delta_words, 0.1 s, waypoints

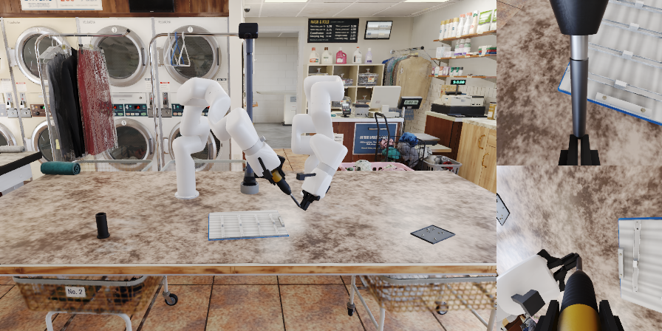R 105 384 1217, 56 79 26, -82 56 8, 36. L 231 521 1276, -52 81 -25, -42 0 91, 2. Camera 627, 0 27 96, 100 0 0

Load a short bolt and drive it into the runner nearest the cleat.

R right 2 away 1 tipaway 0 close 36 L left 1 tipaway 0 close 2
